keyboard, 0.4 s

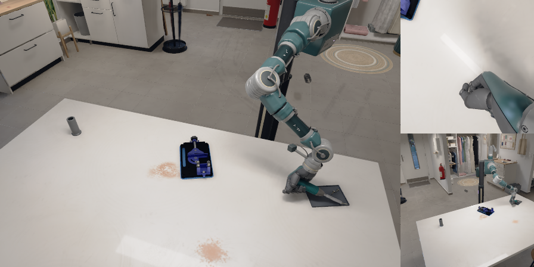R 345 854 585, -34 59 -73, -11 75 66, 0, tips 35 65 102, 20 41 65, 5 36 69, -9 30 66, -20 29 65. Base. Camera 886, 0 66 75, 100 0 0

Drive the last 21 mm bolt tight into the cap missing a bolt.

> d2
